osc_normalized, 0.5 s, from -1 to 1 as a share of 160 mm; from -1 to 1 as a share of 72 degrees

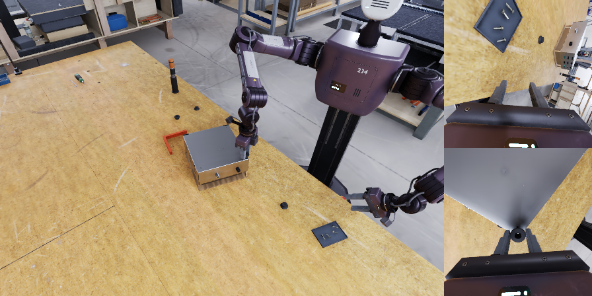R 505 -243 909, 0 0 -100, -100 -9 0, 32. L 428 209 840, -1 -76 -65, 0 -65 76, 48. Base. Camera 1230 158 1748, -58 -42 -70, -59 81 0

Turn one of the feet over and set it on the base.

[0.007, -0.053, -0.052, 0.000, 0.000, 0.000, 0.50, 0.000, 0.000, 0.000, 0.000, 0.000, 0.000, 0.12, 0.000, 0.000, 0.000]
